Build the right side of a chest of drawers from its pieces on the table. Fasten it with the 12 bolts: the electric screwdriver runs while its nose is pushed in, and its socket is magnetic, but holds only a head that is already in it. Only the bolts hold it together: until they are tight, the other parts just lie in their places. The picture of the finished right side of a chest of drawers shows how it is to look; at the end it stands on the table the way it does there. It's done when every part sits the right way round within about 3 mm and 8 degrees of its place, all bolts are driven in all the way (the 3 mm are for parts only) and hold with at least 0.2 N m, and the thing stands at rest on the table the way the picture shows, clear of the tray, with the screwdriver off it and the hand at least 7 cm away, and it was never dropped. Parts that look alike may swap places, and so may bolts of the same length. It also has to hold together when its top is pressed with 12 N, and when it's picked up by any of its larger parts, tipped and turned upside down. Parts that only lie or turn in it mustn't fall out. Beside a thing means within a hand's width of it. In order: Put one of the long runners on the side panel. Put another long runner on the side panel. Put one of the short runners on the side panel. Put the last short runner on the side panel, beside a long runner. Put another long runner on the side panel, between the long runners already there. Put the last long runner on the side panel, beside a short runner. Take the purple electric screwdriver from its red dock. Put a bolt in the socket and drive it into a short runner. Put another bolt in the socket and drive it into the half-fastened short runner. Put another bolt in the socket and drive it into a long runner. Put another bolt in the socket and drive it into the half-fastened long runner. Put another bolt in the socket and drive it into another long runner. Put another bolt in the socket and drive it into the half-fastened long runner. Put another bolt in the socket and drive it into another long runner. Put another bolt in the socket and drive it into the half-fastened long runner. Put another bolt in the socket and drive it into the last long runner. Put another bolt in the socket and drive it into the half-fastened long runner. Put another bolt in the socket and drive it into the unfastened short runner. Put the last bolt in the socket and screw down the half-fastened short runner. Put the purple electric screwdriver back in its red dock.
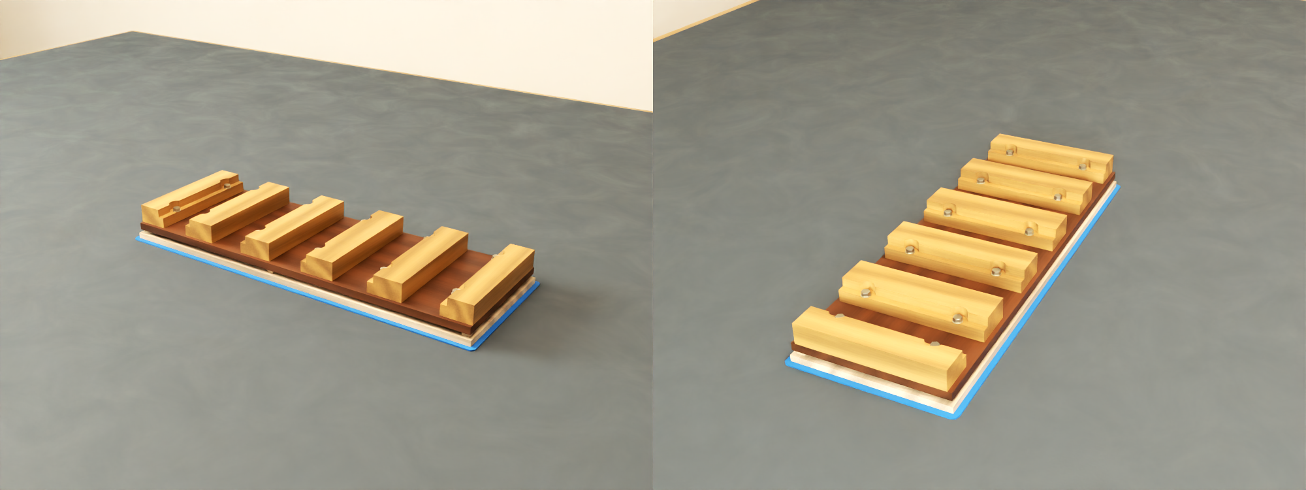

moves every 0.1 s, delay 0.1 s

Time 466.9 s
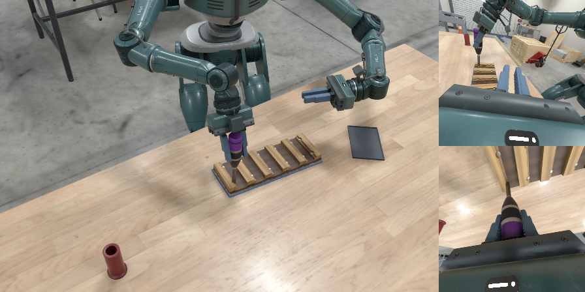C545 R512706449517591463591500542036e439661511 L560694500402508484484501599012e624684581

hold
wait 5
R500504500
R499502499
R499500499
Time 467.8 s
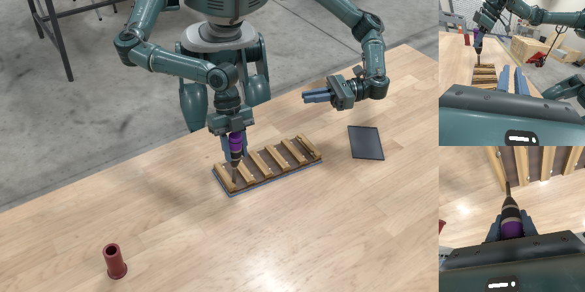C545 R512705449517591463591500542036e439661511 L560694500402508484484501599012e624684581

R499498500
R499497500
R500495500
R500491499
